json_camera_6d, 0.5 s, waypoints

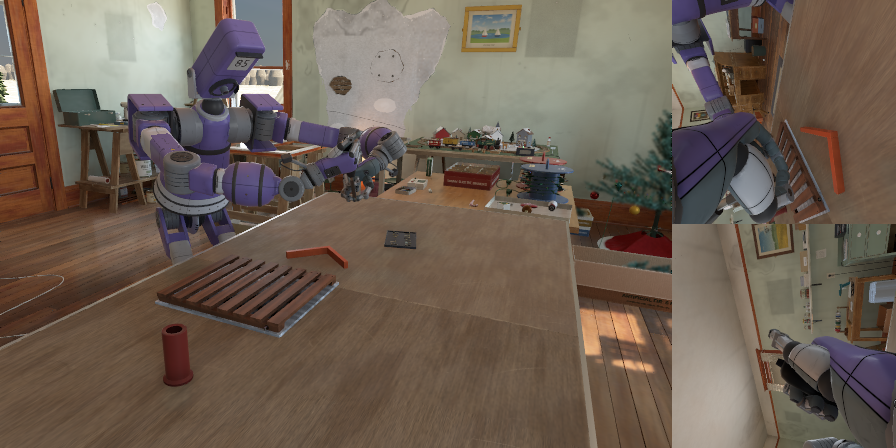R 51 -237 1244, 44 -81 39, 84 22 -51, 0, tips 69 94 79, 21 35 77, 5 31 66, -11 31 66. L 55 -65 1329, -8 81 -58, 98 -4 -19, 0, tips 17 -40 107, 19 -52 108, 7 -45 62, -10 -43 55. Base. Camera 1237, 2 -96 -29
{"right": {"position": [0.051, -0.237, 1.244], "rotation": [-0.326, -0.548, -0.770, 0.835, 0.215, -0.506], "gripper": 0.000, "thumb": [0.069, 0.094, 0.079], "index": [0.021, 0.035, 0.077], "middle": [0.005, 0.031, 0.066], "ring": [-0.011, 0.031, 0.066]}, "left": {"position": [0.055, -0.065, 1.329], "rotation": [0.174, 0.587, 0.791, 0.982, -0.041, -0.185], "gripper": 0.000, "thumb": [0.017, -0.040, 0.107], "index": [0.019, -0.052, 0.108], "middle": [0.007, -0.045, 0.062], "ring": [-0.010, -0.043, 0.055]}, "base": [0.000, 0.000, 0.000]}

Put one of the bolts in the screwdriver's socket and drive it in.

{"right": {"position": [0.051, -0.237, 1.244], "rotation": [-0.327, -0.546, -0.771, 0.835, 0.215, -0.506], "gripper": 0.000, "thumb": [0.064, 0.096, 0.079], "index": [0.021, 0.034, 0.073], "middle": [0.005, 0.033, 0.061], "ring": [-0.011, 0.031, 0.064]}, "left": {"position": [0.055, -0.066, 1.328], "rotation": [0.173, 0.586, 0.792, 0.982, -0.041, -0.185], "gripper": 0.001, "thumb": [0.018, -0.056, 0.095], "index": [0.022, -0.038, 0.097], "middle": [0.007, -0.046, 0.062], "ring": [-0.010, -0.042, 0.056]}, "base": [0.000, 0.000, 0.000]}
